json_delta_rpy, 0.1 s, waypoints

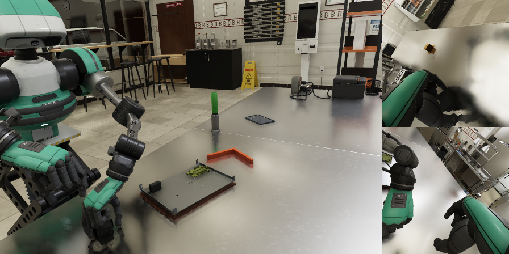R 559 -251 192, 14 9 -99, 81 57 17, 30, tips 16 15 125, 15 77 125, 6 44 74, -10 40 66, -22 39 59. L 510 -148 18, 11 -5 -99, 39 92 0, 38, tips 15 -10 125, 15 -83 125, 6 -43 74, -10 -40 66, -21 -39 59. Base. Camera 1040 -516 484, -52 79 -32, 85 53 -6

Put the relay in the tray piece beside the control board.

{"right": {"position": {"x": -0.1, "y": 0.1, "z": 0.3}, "index": {"index_x": 0.9, "index_y": -1.0, "index_z": 0.5}, "middle": {"middle_x": 0.0, "middle_y": 0.0, "middle_z": 0.1}, "ring": {"ring_x": 0.0, "ring_y": 0.0, "ring_z": -0.1}, "little": {"little_x": 0.1, "little_y": -0.3, "little_z": -0.9}}, "left": {"position": {"x": 0.0, "y": 0.0, "z": 0.1}, "rotation": {"roll": 0.0, "pitch": -0.2, "yaw": -0.5}, "grip": 0.30, "thumb": {"thumb_x": 0.0, "thumb_y": -7.0, "thumb_z": 0.0}, "index": {"index_x": 0.0, "index_y": 5.0, "index_z": 0.0}, "middle": {"middle_x": 0.0, "middle_y": 0.0, "middle_z": 0.1}, "ring": {"ring_x": 0.0, "ring_y": -0.1, "ring_z": 0.2}, "little": {"little_x": 0.1, "little_y": -0.1, "little_z": -0.4}}, "base": {"forward": 0.5, "left": 0.0, "turn_left": 0.0}}
